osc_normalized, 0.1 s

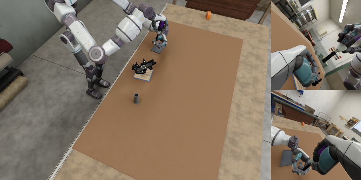R 731 65 1115, 5 9 -99, 67 73 10, 25, tips 21 37 152, 33 82 154, 9 83 153. L 706 56 961, -48 -88 6, -88 48 4, 0, tips 25 -49 133, 28 -67 135, 9 -55 83. Base. Camera 1094 -1167 2033, -25 54 -80, 91 42 0

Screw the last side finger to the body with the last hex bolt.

[0.000, 0.000, 0.000, 0.000, 0.000, 0.000, 0.83, 0.000, 0.000, 0.000, 0.000, 0.000, 0.000, 0.000, 0.000, 0.000, 0.000, -0.002, 0.015, -0.045, 0.013, -0.001, 1.00, 0.000, 0.000, 0.000, 0.005, 0.007, 0.000, 0.000, 0.000, 0.000, 0.000, 0.000, 0.000]
